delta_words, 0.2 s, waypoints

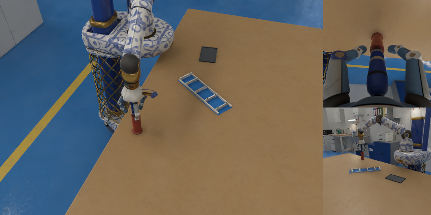R -127 932 910, -1 100 0, -68 -1 -74, 57, tips 0 -36 147, 32 18 146, -32 18 147. Base. Camera 1056, -1 71 71, 100 1 0

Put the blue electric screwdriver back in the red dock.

R up 34 tipaway 0 open 1t500500500i501501500m500500500 B500500500
